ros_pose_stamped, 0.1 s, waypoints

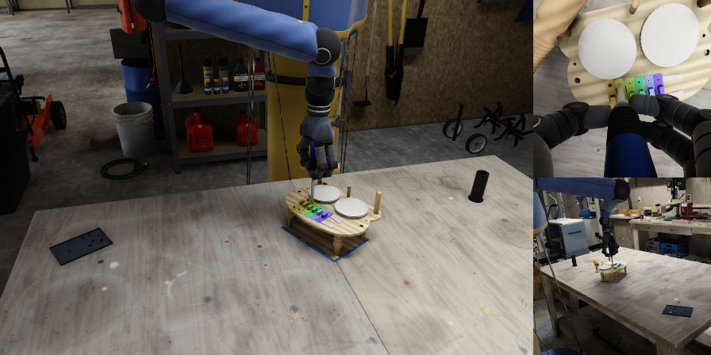R 576 173 192, 7 0 -100, 74 67 5, 14, tips 0 -21 157, 15 16 160, -15 16 160. Base. Camera 1640 344 793, -83 -24 -50, -28 96 0
pose: {position: {x: 0.5760, y: 0.1733, z: 0.1923}, orientation: {x: 0.405, y: 0.914, z: 0.013, w: 0.033}}
gripper: {position: 0.0140}
thumb: {thumb_x: 0.0000, thumb_y: -0.0206, thumb_z: 0.1575}
index: {index_x: 0.0152, index_y: 0.0158, index_z: 0.1596}
middle: {middle_x: -0.0152, middle_y: 0.0160, middle_z: 0.1601}
base: {forward: 0.0000, left: 0.0000, turn_left: 0.000}

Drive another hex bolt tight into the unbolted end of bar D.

pose: {position: {x: 0.5756, y: 0.1738, z: 0.1874}, orientation: {x: 0.405, y: 0.913, z: 0.011, w: 0.036}}
gripper: {position: 0.0005}
thumb: {thumb_x: 0.0000, thumb_y: -0.0040, thumb_z: 0.1479}
index: {index_x: 0.0152, index_y: 0.0008, index_z: 0.1507}
middle: {middle_x: -0.0152, middle_y: 0.0031, middle_z: 0.1539}
base: {forward: 0.0000, left: 0.0000, turn_left: 0.001}
